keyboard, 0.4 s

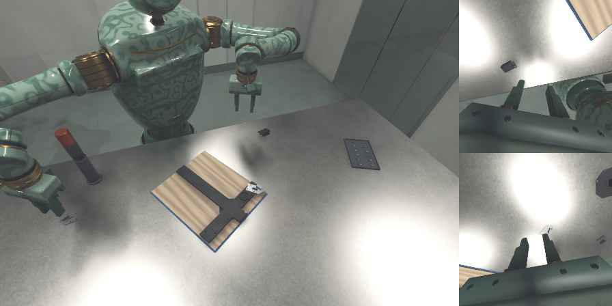R -444 523 290, -6 100 -5, -98 -5 20, 29. L 57 520 711, 0 100 0, -99 0 13, 44. Base. Camera 643, 0 73 68, 100 0 0

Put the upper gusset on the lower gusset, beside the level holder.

R> a85 f20 s6 q1 j1 x5
